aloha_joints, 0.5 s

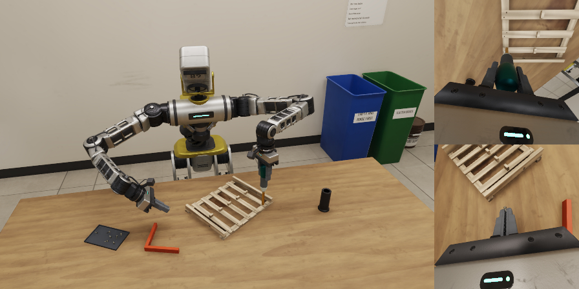R joints 64 62 -74 94 -58 63 -77, 446 -197 77, 0 73 -69, 100 5 5, 2. L joints 109 50 -102 106 -78 89 -15, 428 217 173, 0 1 -100, -93 -35 0, 37. Torso joints 328. Base. Camera 1445 -112 931, -86 12 -50, 15 99 -4
[1.896, 0.879, -1.788, 1.853, -1.362, 1.561, -0.257, 0.34, 1.115, 1.088, -1.293, 1.642, -1.015, 1.107, -1.341, 0.02, 0.328, 0.000, 0.000, 0.000]

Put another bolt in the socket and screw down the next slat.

[1.890, 0.883, -1.789, 1.855, -1.364, 1.552, -0.260, 0.25, 0.890, 0.869, -1.183, 1.619, -0.724, 0.865, -1.495, 0.00, 0.326, 0.000, 0.000, 0.000]
